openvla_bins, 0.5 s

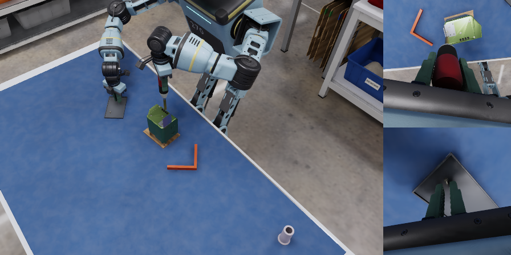R -382 -146 1789, 0 62 78, 85 42 -33, 11. L -110 -168 1338, -1 63 78, -32 -74 59, 37. Base. Camera 1329, 1 -63 -78

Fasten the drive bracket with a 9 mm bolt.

128 131 133 128 128 128 25 128 128 128 128 128 128 64 128 128 128
